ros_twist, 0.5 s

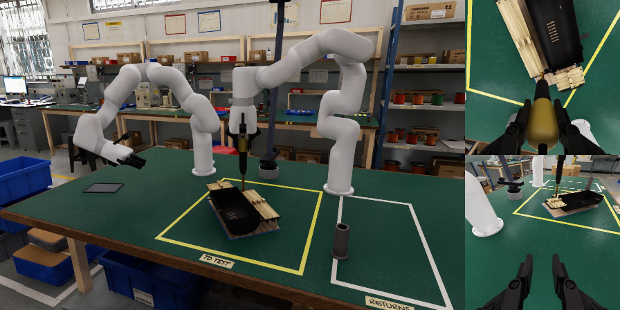R 367 -482 135, -28 86 -42, 95 31 0, 30. L 305 -21 240, 1 0 -100, 34 -94 1, 34. Camera 1280 342 530, -88 -37 -30, -38 92 -2

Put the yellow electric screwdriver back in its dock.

right_twist: {linear: {x: 0.000, y: 0.000, z: 0.000}, angular: {x: 0.00, y: 0.00, z: 0.00}}
right_gripper: {position: 0.030}
left_twist: {linear: {x: -0.002, y: -0.001, z: -0.004}, angular: {x: 0.00, y: 0.00, z: 0.00}}
left_gripper: {position: 0.000}
